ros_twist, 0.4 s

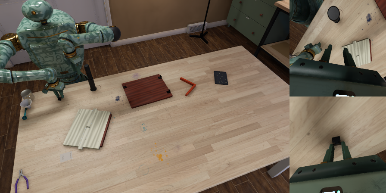R 390 -48 19, 0 0 -100, -45 -89 0, 24. L 451 126 252, 0 0 -100, 87 50 0, 36. Base. Camera 1460 238 1030, -64 21 -74, 32 95 -1

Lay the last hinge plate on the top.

right_twist: {linear: {x: -0.003, y: 0.000, z: 0.032}, angular: {x: 0.00, y: 0.00, z: 0.00}}
right_gripper: {position: 0.000}
left_twist: {linear: {x: 0.000, y: -0.002, z: -0.002}, angular: {x: -0.02, y: 0.01, z: -0.04}}
left_gripper: {position: 0.036}
cmd_vel: {linear: {x: 0.000, y: 0.000}, angular: {z: 0.000}}
